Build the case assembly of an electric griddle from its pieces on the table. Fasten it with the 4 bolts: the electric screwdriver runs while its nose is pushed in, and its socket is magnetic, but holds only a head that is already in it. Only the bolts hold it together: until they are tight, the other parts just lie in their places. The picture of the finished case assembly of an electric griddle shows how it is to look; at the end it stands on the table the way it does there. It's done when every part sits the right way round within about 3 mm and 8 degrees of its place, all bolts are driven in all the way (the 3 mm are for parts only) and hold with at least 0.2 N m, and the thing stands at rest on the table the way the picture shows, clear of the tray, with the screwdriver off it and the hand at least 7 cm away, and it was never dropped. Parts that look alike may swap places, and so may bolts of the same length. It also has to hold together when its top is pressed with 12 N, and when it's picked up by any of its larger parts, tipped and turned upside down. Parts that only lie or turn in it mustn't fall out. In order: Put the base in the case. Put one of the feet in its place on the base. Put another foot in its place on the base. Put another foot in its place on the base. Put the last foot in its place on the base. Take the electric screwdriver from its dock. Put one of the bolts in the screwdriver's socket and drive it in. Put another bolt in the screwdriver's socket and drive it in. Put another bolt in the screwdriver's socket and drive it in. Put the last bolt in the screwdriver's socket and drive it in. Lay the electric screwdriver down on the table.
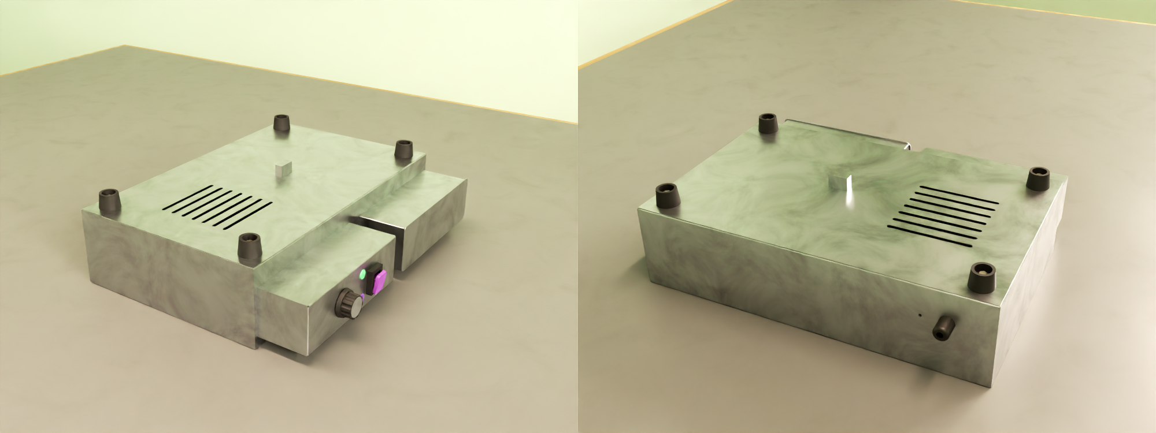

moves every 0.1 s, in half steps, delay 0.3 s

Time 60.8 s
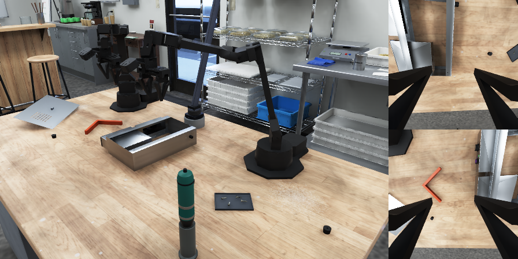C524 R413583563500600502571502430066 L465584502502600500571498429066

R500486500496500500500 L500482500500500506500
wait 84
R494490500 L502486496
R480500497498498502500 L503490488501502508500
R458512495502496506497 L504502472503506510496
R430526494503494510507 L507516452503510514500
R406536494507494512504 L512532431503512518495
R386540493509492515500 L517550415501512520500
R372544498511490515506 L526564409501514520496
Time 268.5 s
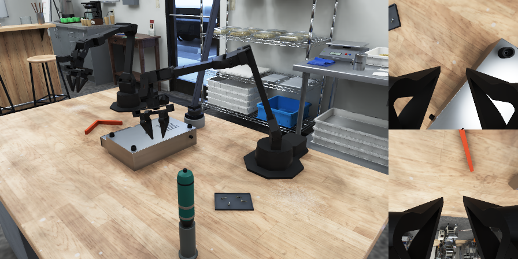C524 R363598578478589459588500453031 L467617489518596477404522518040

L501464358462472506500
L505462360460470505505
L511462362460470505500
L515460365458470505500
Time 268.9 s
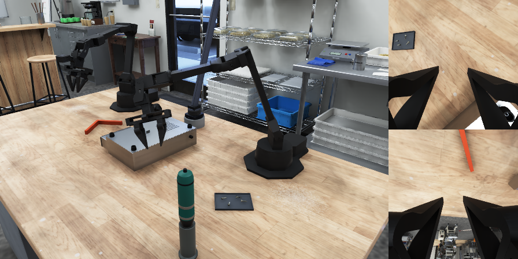C524 R363598578478589459588500453031 L467615466521590461403522499045

L520454367458472505500
L528448368458472505505
L538444368458472503500
L549444367458472503500
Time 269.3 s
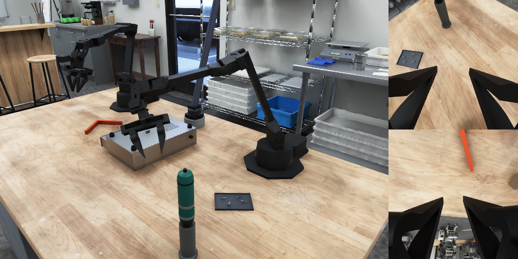C524 R363598578478589459588500453031 L470612446529580447404520478050

L555442367456472503500
L556440369456472501504
L560440372454474499500
L560438378454474499500
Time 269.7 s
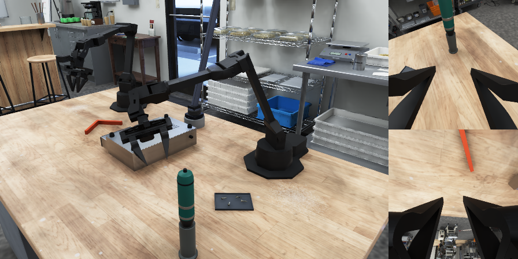C524 R363598578478589459588500453031 L476606426537567436409513461055

L559436388456476499500
L556438403460478499503
L545446425466482500500
L531456448474488500500
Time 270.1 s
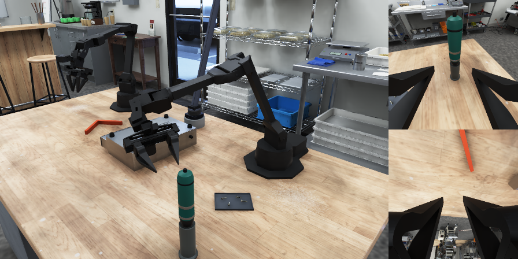C524 R363598578478589459588500453031 L486599407548551428416505446059

L516466469
hold
hold
hold
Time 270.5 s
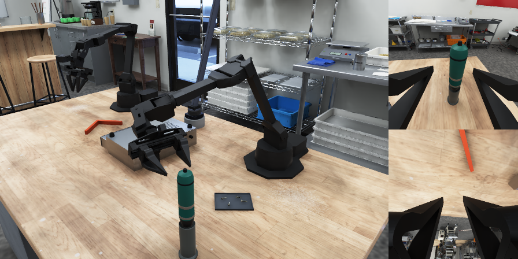C524 R363598578478589459588500453031 L493594395556538426421498439062

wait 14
L501480492494498506492
L503484484
L508488474
L514496463
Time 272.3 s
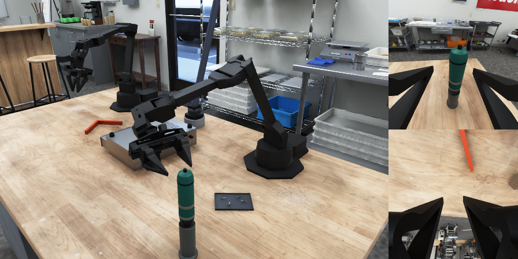C524 R363598578478589459588500453031 L494594395556537426421497439062

L519500453
L521504447
L521504447
L519500455
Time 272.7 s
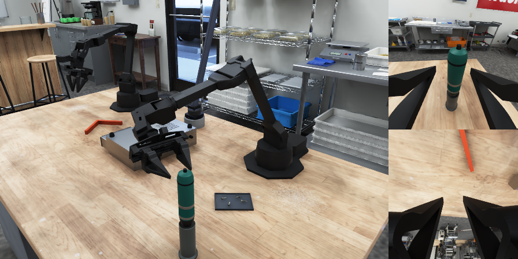C524 R363598578478589459588500453031 L495595392556537426421496438054

L514496465
L508490476
hold
hold
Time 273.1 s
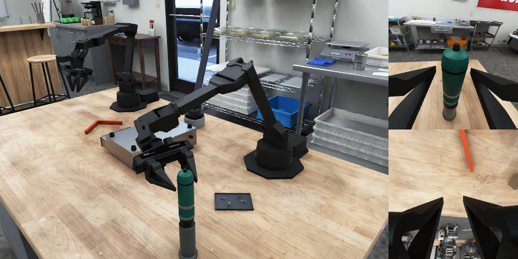C524 R363598578478589459588500453031 L498598385557537426422496438054

L500482494496500504460
L500482494496500504460
L500482494496500504460
L500480494496500502460
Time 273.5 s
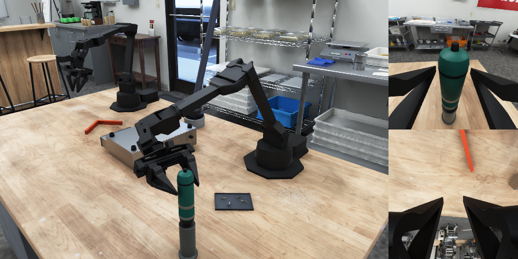C524 R363598578478589459588500453031 L499599383557537426422496438054

L500482494496500502490
L500482494496500504490
L500482494496500504490
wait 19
R501484492494502500500 L500466494494500506500
R507482482493506492503 L502442496492500507500
R518482469489516477500 L502422498489500509500
R531484452488526463504 L502404498
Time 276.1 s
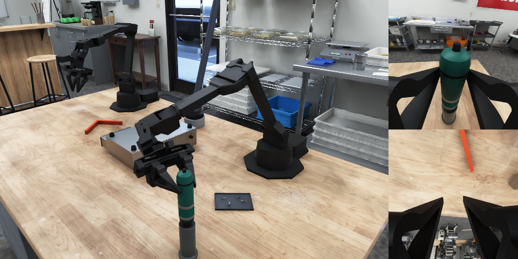C524 R363598578478589459588500453031 L499599383556537426422496438037

R546484439487534449500 L502388498
R559482428486538439503 L504376498
R567480422488540431500 L504368498
R573476422491542427504 L504364498
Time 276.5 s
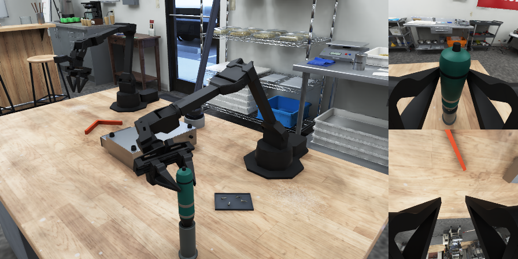C524 R366598574486590458582487445038 L499597383557537426421497438037

R575472421495540426500 L504358500487502511500
R573468418497540426503 L504354504487504511500
R572462414499538424500 L495356510487508511500
R572458414503536422503 L479362517487514513500
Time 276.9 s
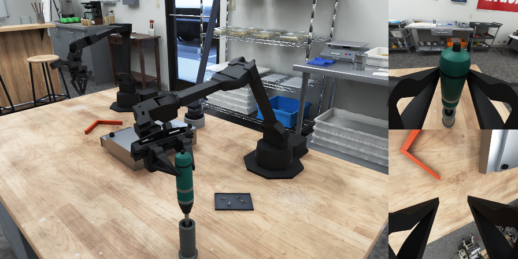C524 R376597564510589455556458429045 L498586383556537426421497438037

R571452416505534422500 L452380529489524513500
R573448420509530420504 L425402543489534513500
R571442422511528421500 L400422558491544511500
R567438424513526419503 L383438569491548509500
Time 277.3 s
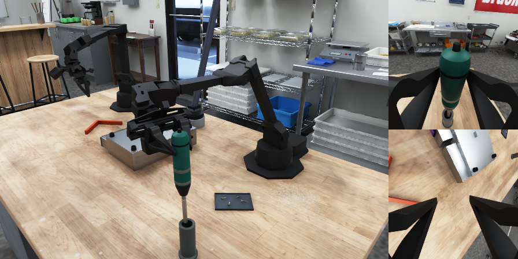C524 R387594552536580453517445418051 L496574383553538424419497442037

R561432426515522419500 L381442577493550510500
R557426427517518419503 L387440583493550512500
R550424431519514421500 L392442587493550512500
R546426437519510427500 L398442594493550512500
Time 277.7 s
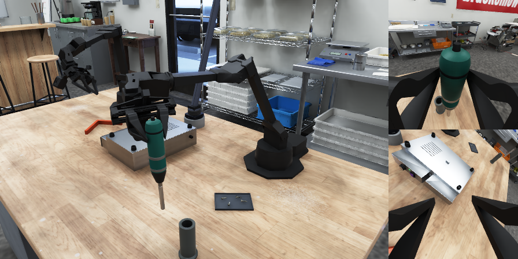C524 R397589541560564451479454414058 L480572390535539415408497461037

R537434450514506439500 L404440598493550512500
R530444464509504454500 L408438598493548512500
R521456477504502470500 L413436601493548512500
R513466487499500484504 L419434605493546514500
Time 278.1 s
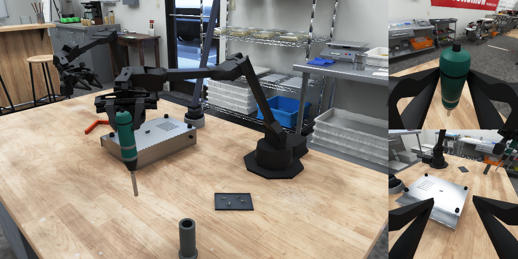C524 R404581531578541452456481412061 L461572403511540409401497487037

L425434611493546514500
L429434616493546514500
R506476496494500498497 L432432620495546514500
L436430622495546514500
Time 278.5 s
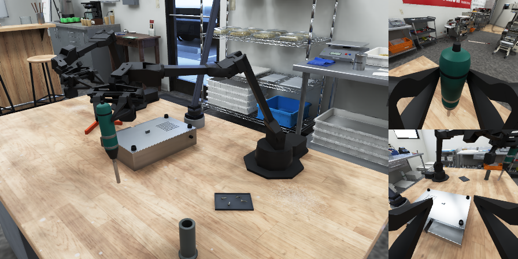C524 R407577527583530453452493412065 L445572419487540409401496512037

L442428625495546514500
L448428631495546516500
L455428635495544516500
L461432640497544516500
